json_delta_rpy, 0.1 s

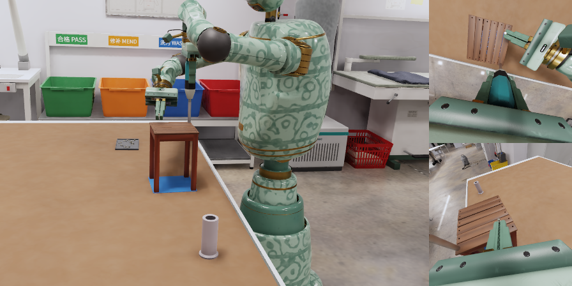R 466 90 224, 15 85 -50, 98 -18 0, 2. L 364 91 351, -1 0 -100, 2 -100 0, 34. Base. Camera 620 1620 588, -21 -94 -28, -98 21 5

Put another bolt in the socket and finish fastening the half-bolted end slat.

{"right": {"position": {"x": 0.1, "y": 0.1, "z": -1.3}, "grip": 0.00}, "left": {"grip": 0.00}}
